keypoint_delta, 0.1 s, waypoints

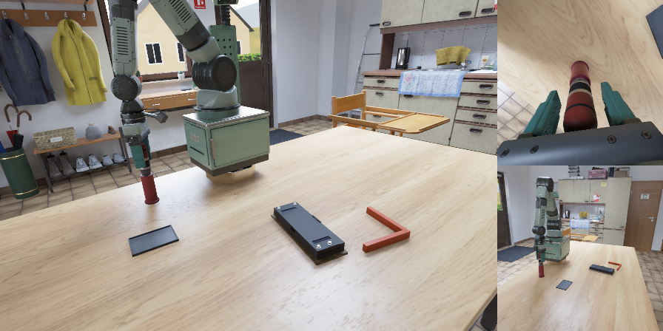R -348 288 813, 1 100 0, 8 -1 -100, 62. Camera 1195, -2 37 93, 100 6 0

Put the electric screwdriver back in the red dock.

R499500500502500505502500496
